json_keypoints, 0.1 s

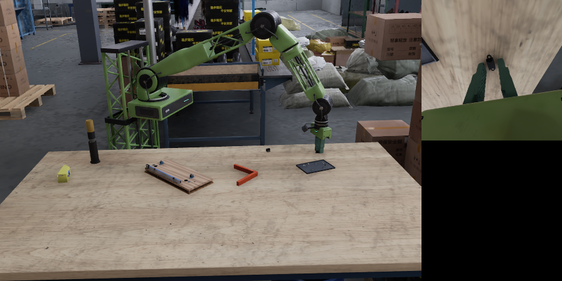R 963 68 2, -1 -1 -100, -70 71 0, 24. Base. Camera 1356 -1903 845, -42 83 -37, 90 44 -3
{"arm": {"points": [964.2, 69.1, 122.1, 978.4, 52.6, 2.0, 947.1, 84.2, 2.2]}, "base": [0.0, 0.0, 0.000]}

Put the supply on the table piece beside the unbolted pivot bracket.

{"arm": {"points": [964.1, 69.1, 120.5, 978.3, 52.6, 0.4, 947.0, 84.2, 0.6]}}
